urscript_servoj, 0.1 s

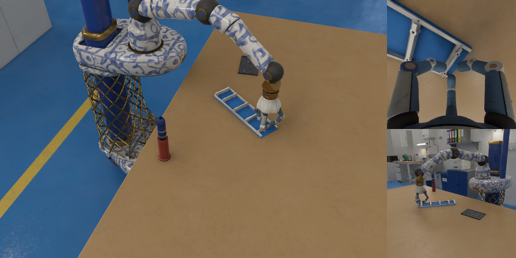R joints 14 70 -9 51 8 56 15, 665 -204 28, 4 -5 -100, 80 -59 6, 22, tips 0 -19 132, 17 9 132, -17 9 132. Torso joints 534. Base. Camera 741 -1283 1056, -24 67 -71, 94 33 -1
servoj([0.2433, 1.2242, -0.1615, 0.8971, 0.1379, 0.9728, 0.2668])
rq_move(216)
set_thumb([0.000, -0.019, 0.132])
set_index([0.017, 0.009, 0.132])
set_middle([-0.017, 0.009, 0.132])
set_torso([0.534])
set_base([0.000, 0.000, 0.0000])

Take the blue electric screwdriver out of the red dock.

servoj([0.2430, 1.2181, -0.1620, 0.8974, 0.1373, 0.9793, 0.2670])
rq_move(215)
set_middle([-0.017, 0.009, 0.133])
set_base([0.000, 0.000, 0.0001])
